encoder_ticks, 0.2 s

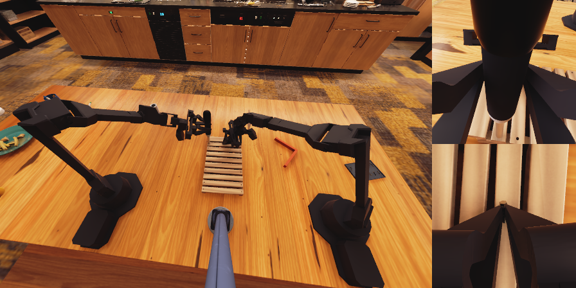R joints 51 36 75 25 53 119, 364 11 46, -7 45 -89, 99 15 0, 2. L joints 35 7 122 105 45 51, 361 91 164, 15 -94 -31, -99 -16 0, 29. Camera -87 8 659, 58 6 -81, 11 -99 0
2625,2456,2906,2335,2649,3405,2,2444,2133,3438,3245,2562,2631,29

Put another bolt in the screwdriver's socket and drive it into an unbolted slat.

2625,2456,2906,2335,2649,3405,0,2444,2130,3437,3241,2562,2635,25
